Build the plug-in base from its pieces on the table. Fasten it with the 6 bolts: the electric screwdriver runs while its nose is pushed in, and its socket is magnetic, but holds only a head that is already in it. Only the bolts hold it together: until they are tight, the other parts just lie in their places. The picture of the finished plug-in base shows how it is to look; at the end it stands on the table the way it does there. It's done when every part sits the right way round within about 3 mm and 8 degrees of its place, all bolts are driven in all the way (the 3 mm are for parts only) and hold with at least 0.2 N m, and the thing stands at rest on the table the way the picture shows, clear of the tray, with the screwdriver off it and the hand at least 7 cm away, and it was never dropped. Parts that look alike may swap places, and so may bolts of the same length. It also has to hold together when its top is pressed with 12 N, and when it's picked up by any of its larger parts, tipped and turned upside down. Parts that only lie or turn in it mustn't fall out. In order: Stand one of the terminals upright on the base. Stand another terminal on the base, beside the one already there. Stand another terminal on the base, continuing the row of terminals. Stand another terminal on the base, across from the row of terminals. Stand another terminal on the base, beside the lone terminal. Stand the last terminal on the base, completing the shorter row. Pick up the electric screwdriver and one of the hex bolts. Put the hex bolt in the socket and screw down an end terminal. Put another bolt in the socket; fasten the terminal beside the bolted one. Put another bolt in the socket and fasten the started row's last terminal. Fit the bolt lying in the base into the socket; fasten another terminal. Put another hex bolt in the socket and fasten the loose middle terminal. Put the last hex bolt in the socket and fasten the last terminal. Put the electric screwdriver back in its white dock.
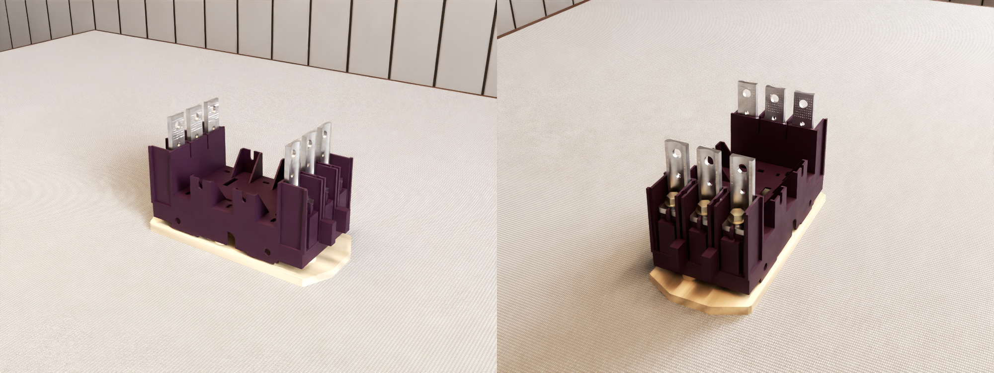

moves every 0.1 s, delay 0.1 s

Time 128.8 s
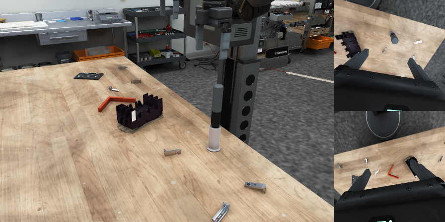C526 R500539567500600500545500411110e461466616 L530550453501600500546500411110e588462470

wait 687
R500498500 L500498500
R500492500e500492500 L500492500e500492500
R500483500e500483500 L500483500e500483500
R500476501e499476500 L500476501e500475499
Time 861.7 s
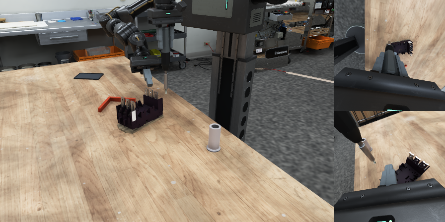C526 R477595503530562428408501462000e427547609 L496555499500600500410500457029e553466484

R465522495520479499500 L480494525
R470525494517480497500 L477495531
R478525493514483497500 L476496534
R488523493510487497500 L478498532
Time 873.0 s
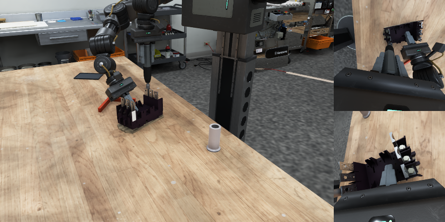C526 R467618496555576464428521434000e441540578 L478575519499600499410499457029e531489494

L500507499
hold
hold
L500507499
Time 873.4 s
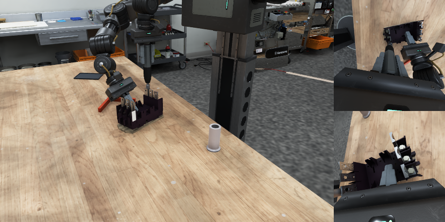C526 R467618496555576464428521434000e441540578 L478576519499600499410499457029e531489494

hold
hold
hold
hold
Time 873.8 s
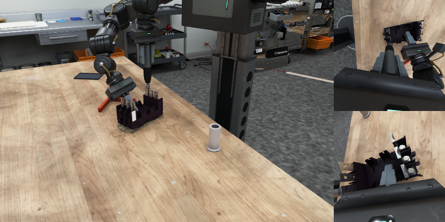C526 R467618496555576464428521434000e441540578 L478576519499600499410499457029e531489494

L500507499
hold
Re498490497 Le498536493
hold
hold
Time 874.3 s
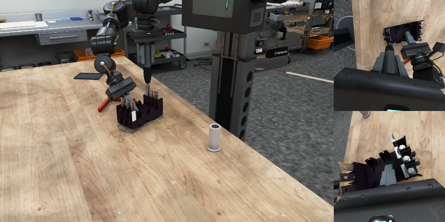C526 R467618496555576464428521434000e440537578 L478576519500600498410499457029e530497493

hold
hold
hold
hold
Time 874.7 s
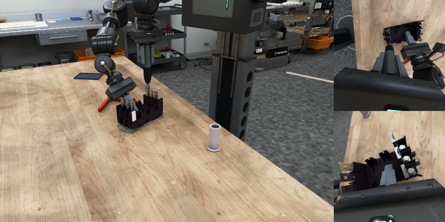C526 R467618496555576464428521434000e440537578 L478576519499600499410499457029e531497492

hold
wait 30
L500505499
L500502499e500495501
L500497499
